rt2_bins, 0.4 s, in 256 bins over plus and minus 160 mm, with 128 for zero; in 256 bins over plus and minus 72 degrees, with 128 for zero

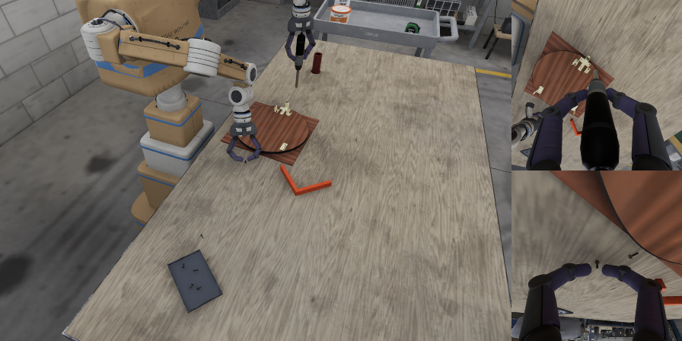R 421 -188 9, 20 -36 -91, 87 50 0, 14, tips 0 -15 130, 0 15 131. L 490 173 254, 6 -2 -100, 81 58 4, 24, tips 0 20 146, 0 -20 146. Base. Camera 763 -961 824, -25 65 -71, 93 37 1

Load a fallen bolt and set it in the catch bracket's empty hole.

0 128 128 128 128 128 128 249 128 133 128 128 124 128 128 128 128 128 128 128 238 128 128 128 128 128 128 128 128 128
